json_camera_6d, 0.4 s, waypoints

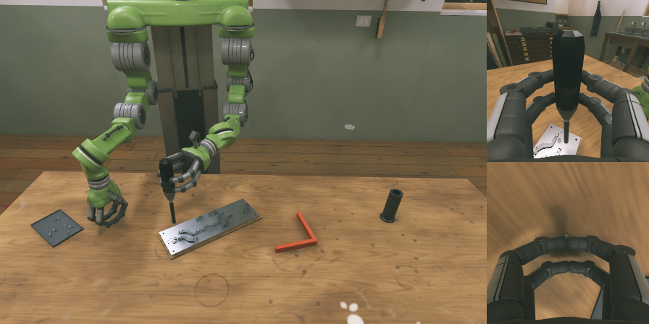R -430 193 987, -1 84 54, -51 46 -73, 0, tips 19 -7 131, 18 6 131, -18 6 130, -18 -6 130. L -205 53 833, -54 55 -63, -84 -32 44, 27, tips 18 21 146, 18 -22 146, -18 -22 146, -18 21 146. Base. Camera 717, 1 -84 -55
{"right": {"position": [-0.430, 0.193, 0.987], "rotation": [0.860, 0.284, -0.423, -0.510, 0.461, -0.726], "gripper": 0.000, "thumb": [0.019, -0.007, 0.131], "index": [0.018, 0.006, 0.131], "middle": [-0.018, 0.006, 0.130], "ring": [-0.018, -0.006, 0.130]}, "left": {"position": [-0.205, 0.053, 0.833], "rotation": [-0.039, -0.770, -0.637, -0.838, -0.322, 0.441], "gripper": 0.027, "thumb": [0.018, 0.021, 0.146], "index": [0.018, -0.022, 0.146], "middle": [-0.018, -0.022, 0.146], "ring": [-0.018, 0.021, 0.146]}, "base": [0.000, 0.000, 0.000]}

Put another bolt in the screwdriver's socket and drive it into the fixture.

{"right": {"position": [-0.426, 0.186, 0.981], "rotation": [0.809, -0.027, -0.587, -0.512, 0.457, -0.727], "gripper": 0.000, "thumb": [0.019, -0.002, 0.127], "index": [0.018, -0.003, 0.125], "middle": [-0.018, -0.003, 0.125], "ring": [-0.018, 0.004, 0.125]}, "left": {"position": [-0.317, 0.017, 0.830], "rotation": [0.079, -0.719, -0.690, -0.727, -0.515, 0.454], "gripper": 0.012, "thumb": [0.019, -0.009, 0.131], "index": [0.018, 0.021, 0.122], "middle": [-0.018, 0.020, 0.122], "ring": [-0.018, -0.021, 0.121]}, "base": [0.000, 0.000, 0.000]}
